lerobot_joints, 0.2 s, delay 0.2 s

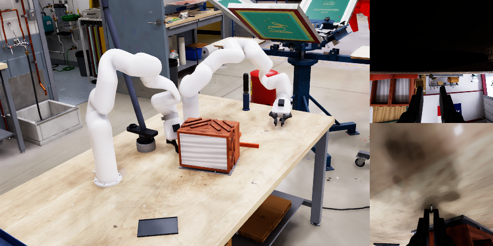R joints 57 18 26 133 -44 52 -32, 185 42 29, 40 -24 -88, 52 85 0, 6. L joints -31 49 -24 93 61 97 -154, 495 558 42, 25 -85 -47, 96 28 0, 25. Camera 1299 -1315 907, -57 73 -39, 80 59 -7
{"right_j1.pos": 56.6, "right_j2.pos": 18.1, "right_j3.pos": 26.5, "right_j4.pos": 133.5, "right_j5.pos": -44.1, "right_j6.pos": 52.2, "right_j7.pos": -31.6, "right_grip.pos": 7, "left_j1.pos": -30.9, "left_j2.pos": 49.5, "left_j3.pos": -23.7, "left_j4.pos": 93.3, "left_j5.pos": 60.5, "left_j6.pos": 96.9, "left_j7.pos": -154.2, "left_grip.pos": 29}

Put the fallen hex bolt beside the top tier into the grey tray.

{"right_j1.pos": 56.3, "right_j2.pos": 16.8, "right_j3.pos": 26.9, "right_j4.pos": 133.6, "right_j5.pos": -43.0, "right_j6.pos": 52.8, "right_j7.pos": -32.6, "right_grip.pos": 0, "left_j1.pos": -30.9, "left_j2.pos": 49.5, "left_j3.pos": -23.7, "left_j4.pos": 93.3, "left_j5.pos": 60.5, "left_j6.pos": 96.9, "left_j7.pos": -154.2, "left_grip.pos": 29}
